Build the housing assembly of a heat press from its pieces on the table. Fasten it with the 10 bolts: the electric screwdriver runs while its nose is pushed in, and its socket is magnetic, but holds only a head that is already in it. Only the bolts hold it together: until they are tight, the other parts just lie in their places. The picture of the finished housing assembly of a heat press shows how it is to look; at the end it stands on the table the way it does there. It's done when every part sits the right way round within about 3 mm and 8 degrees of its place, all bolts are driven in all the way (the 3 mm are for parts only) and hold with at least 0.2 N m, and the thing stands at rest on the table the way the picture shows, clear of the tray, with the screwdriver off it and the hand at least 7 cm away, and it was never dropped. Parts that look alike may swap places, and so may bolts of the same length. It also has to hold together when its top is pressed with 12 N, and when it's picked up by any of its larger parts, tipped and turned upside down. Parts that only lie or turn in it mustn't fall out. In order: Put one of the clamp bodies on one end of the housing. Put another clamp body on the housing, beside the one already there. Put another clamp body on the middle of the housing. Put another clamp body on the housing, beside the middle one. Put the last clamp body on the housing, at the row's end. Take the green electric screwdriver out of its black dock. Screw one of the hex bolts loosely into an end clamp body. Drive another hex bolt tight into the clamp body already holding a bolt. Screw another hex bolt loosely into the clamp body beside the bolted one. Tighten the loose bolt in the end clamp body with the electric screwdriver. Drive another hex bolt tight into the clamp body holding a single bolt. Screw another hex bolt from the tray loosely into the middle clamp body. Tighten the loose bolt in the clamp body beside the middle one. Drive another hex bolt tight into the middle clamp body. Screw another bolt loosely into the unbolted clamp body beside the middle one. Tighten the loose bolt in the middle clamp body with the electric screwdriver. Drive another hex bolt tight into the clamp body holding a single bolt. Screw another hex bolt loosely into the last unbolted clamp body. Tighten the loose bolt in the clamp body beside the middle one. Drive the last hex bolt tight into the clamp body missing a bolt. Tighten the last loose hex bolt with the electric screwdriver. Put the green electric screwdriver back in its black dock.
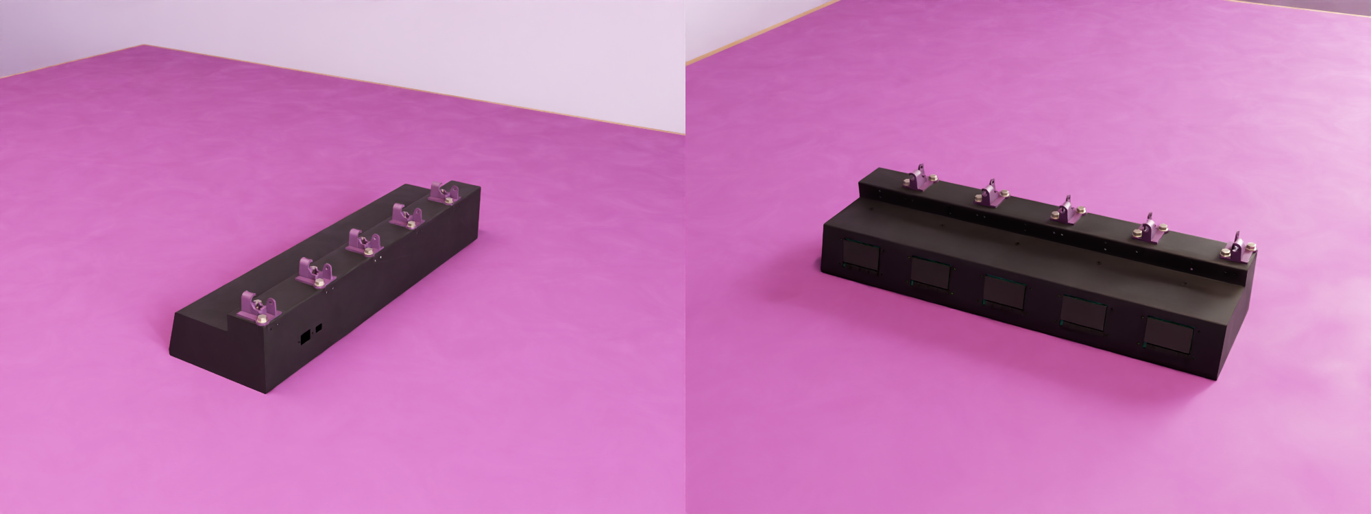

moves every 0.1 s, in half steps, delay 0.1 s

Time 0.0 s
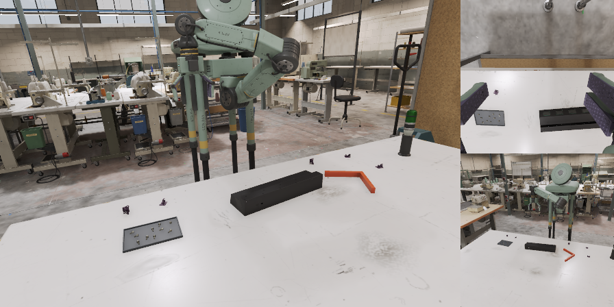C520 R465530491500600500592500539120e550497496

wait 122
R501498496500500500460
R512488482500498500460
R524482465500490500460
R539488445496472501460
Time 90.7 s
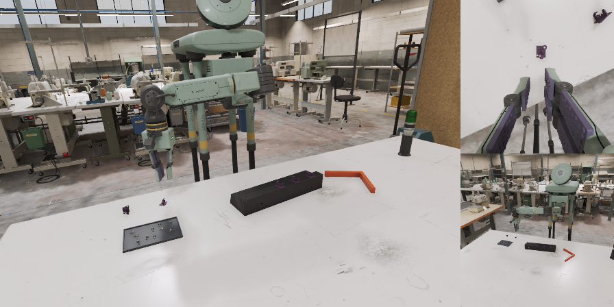C520 R442582439500600501401500511019e524517475

hold
hold
hold
hold
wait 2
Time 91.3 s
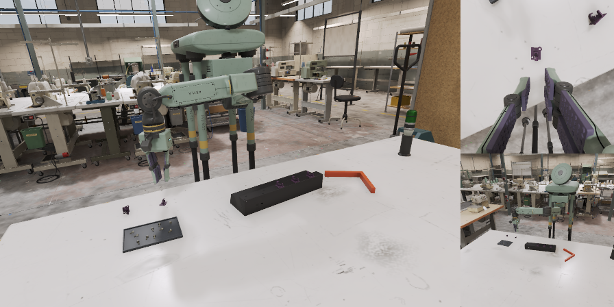C520 R440583439500600500401500511019e523517475

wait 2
R499508496
R500524484
R499542474
R499554476
R498554484
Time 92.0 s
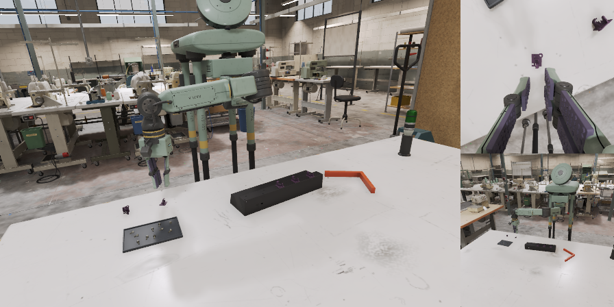C520 R440588436500600501401500511019e521520474

R499546492
R500530498
R500518500
R500510500
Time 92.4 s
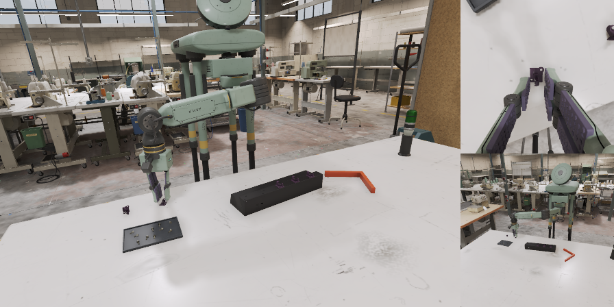C520 R440597433500600501401500511019e520525472

R500508500
R502506500
hold
hold
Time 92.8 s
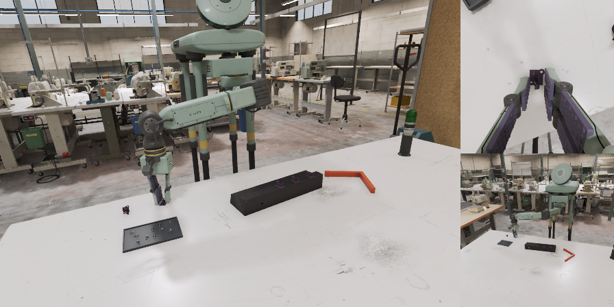C520 R440599433500600500401500511019e521526472

R500500500500500502487
hold
R500500500500500500500
hold
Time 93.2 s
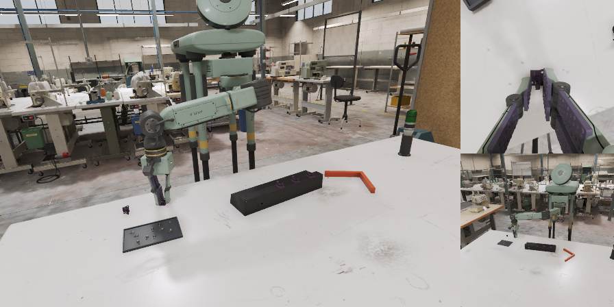C520 R440599433500600500401499511011e521526472

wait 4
R500500500500500500497
R500500500500500500497
R500500500500500500497
R500500500500500500497
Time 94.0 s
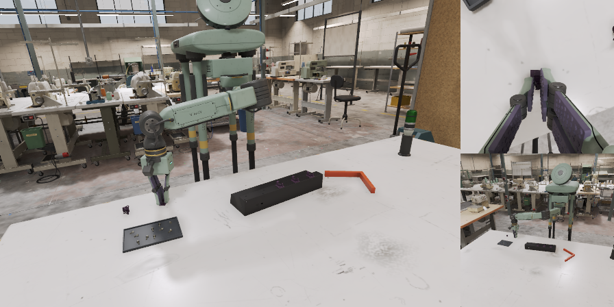C520 R440599433500600500401500511008e521526472

R500500500500500500497
R500500500500500500497
R500496500500500500497
R500486500500500500497
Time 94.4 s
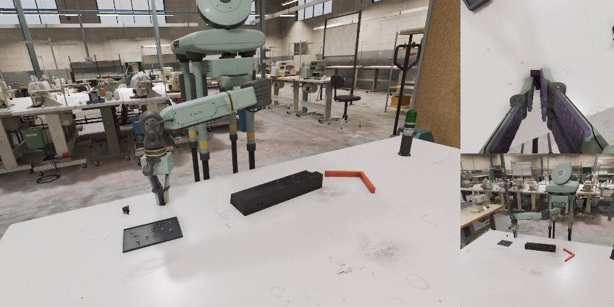C520 R440599433500600500401500511008e521526472

R500472500
R502458500
R502454502
R502458502
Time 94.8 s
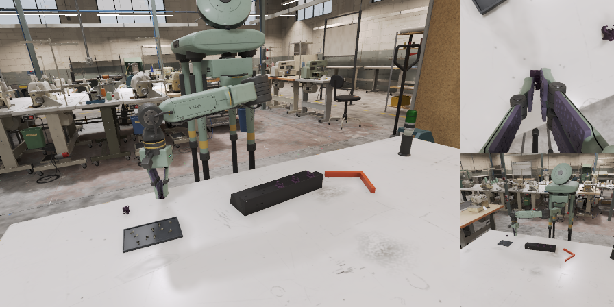C520 R441592433500600500401500511008e521523473

R502468500
hold
hold
R500500500
